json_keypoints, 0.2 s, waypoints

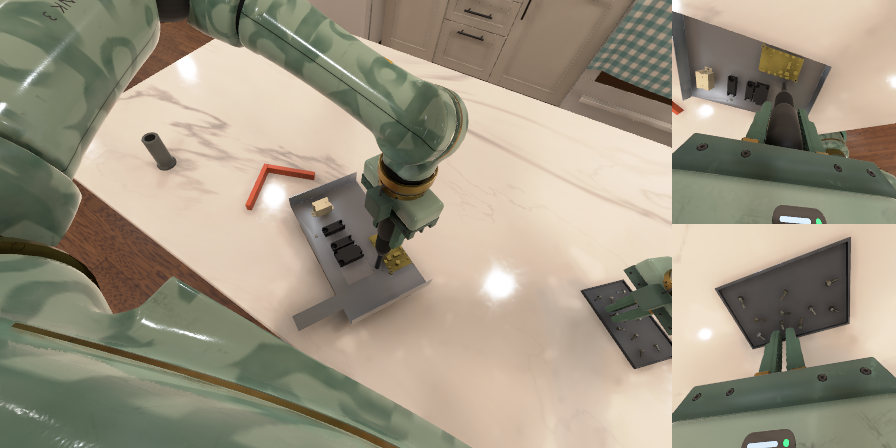R 517 -350 28, -5 7 -100, -80 -60 0, 7. L 388 78 178, -1 1 -100, -52 -85 -1, 35. Base. Head 28 58. Camera 127 32 599, 47 25 -85, 47 -88 0
{"right": {"points": [523.3, -357.8, 147.6, 528.4, -341.4, 28.1, 506.5, -357.9, 28.0]}, "left": {"points": [388.8, 76.5, 298.0, 373.8, 54.9, 177.8, 402.2, 101.4, 178.2]}, "base": [0.0, 0.0, 0.000], "head": [0.490, 1.011]}

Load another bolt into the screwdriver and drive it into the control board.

{"right": {"points": [523.4, -357.9, 147.5, 529.0, -341.2, 27.9, 506.0, -358.4, 27.9]}, "left": {"points": [389.5, 76.2, 300.6, 376.9, 59.0, 180.4, 400.1, 97.1, 180.8]}, "head": [0.489, 1.011]}
